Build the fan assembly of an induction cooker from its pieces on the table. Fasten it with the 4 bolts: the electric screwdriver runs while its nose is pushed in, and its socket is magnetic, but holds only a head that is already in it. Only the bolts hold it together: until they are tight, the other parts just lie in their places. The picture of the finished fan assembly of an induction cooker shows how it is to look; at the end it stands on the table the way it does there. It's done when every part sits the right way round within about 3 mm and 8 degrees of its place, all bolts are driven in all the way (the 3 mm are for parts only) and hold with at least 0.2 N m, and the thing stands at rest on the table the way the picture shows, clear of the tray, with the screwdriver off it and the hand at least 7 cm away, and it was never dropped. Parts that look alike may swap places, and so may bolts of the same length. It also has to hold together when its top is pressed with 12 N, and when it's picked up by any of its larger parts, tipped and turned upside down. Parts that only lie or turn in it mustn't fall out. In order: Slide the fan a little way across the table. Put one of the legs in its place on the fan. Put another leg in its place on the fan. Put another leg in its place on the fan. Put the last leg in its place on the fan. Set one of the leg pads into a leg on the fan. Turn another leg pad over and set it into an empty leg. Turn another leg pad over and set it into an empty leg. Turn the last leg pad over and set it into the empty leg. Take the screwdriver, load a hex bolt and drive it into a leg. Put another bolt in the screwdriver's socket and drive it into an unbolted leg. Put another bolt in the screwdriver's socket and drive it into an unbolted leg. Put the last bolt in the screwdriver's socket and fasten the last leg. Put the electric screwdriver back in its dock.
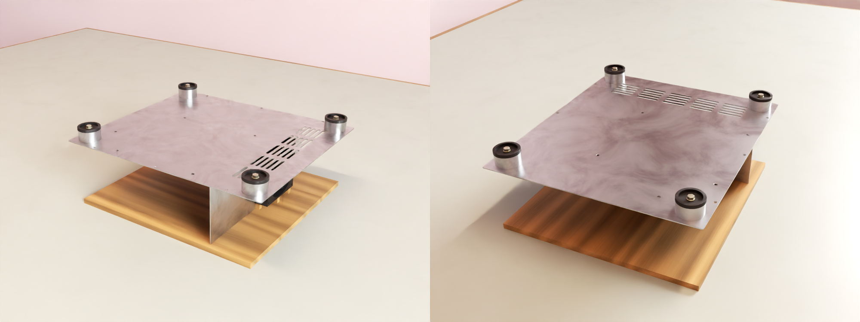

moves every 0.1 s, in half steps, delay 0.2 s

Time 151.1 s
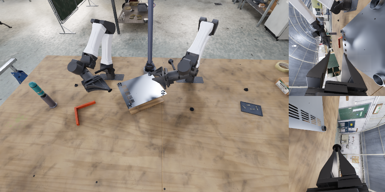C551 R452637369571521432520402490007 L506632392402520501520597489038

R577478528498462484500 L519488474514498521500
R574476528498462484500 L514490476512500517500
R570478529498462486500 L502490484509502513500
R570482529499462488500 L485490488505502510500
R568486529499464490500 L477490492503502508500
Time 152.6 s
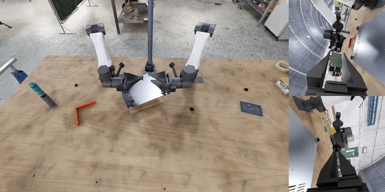C551 R495629383600500490500400497007 L505627384400498500498600502038

R510496497498498498500
hold
hold
hold
hold
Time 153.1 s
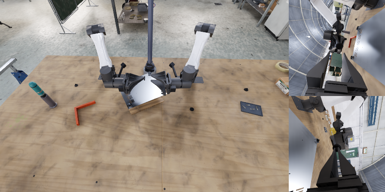C551 R496630383600500491499400497007 L505627384400498500498600502038

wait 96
L490504501
L480508504502498502500
L472510505
L469510507
L468508505502498502500
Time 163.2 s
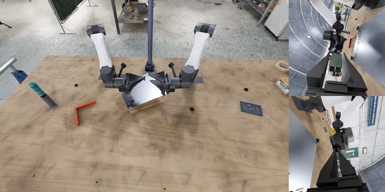C551 R496630383600500491499400497007 L503627384400497500497600502038

L472502503500498502500
L480498500
L486496500
hold
hold
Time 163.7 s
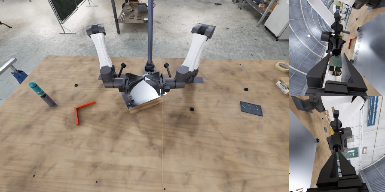C551 R496630383600500491499400497007 L497628386400497499497600503038

L496498498498500502485
hold
hold
hold
hold
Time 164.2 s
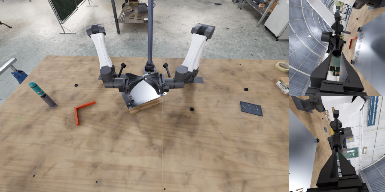C551 R496630383600500491499400497007 L497628386400496499496600502026

L496500498500500500496
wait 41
R502498500498500500515
L498500498
R500500500
hold
R494498503 L504500500
R480500502 L514502498500500498500
